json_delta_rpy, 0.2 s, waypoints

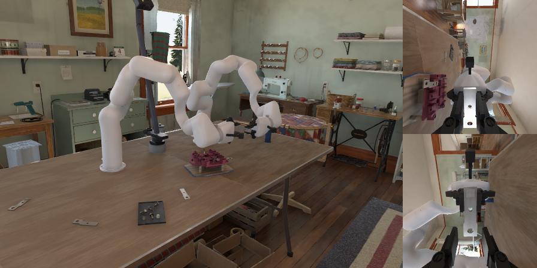R 449 154 963, -4 100 1, 0 1 -100, 40. L 501 207 963, 0 -100 -1, 0 -1 100, 19. Camera 1310 -1024 1345, -66 70 -28, 72 69 3

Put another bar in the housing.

{"right": {"position": {"x": -1.2, "y": 7.2, "z": 0.0}, "rotation": {"roll": 0.0, "pitch": 0.0, "yaw": -0.3}}, "left": {"position": {"x": -0.1, "y": 1.3, "z": -0.5}, "grip": 0.11}}
